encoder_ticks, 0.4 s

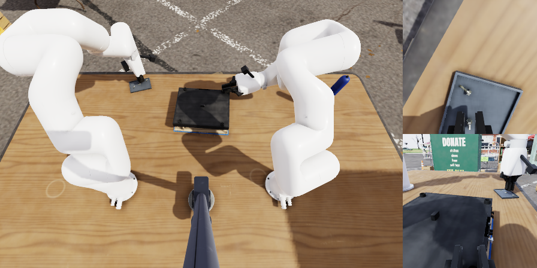R joints 24 42 -31 115 86 103 -155, 504 -126 96, -15 97 -17, 99 15 0, 15. L joints -4 30 5 107 -3 42 -55, 618 326 48, 0 0 -100, -84 -54 0, 10. Head 0 63. Camera -97 0 788, 45 0 -89, 0 -100 0
2318,2522,1690,3356,3031,3224,282,15,2006,2391,2100,3270,2010,2529,1426,10,2047,2765

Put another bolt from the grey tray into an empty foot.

2327,2492,1658,3362,3015,3242,303,15,2006,2391,2100,3270,2010,2529,1426,10,2046,2765
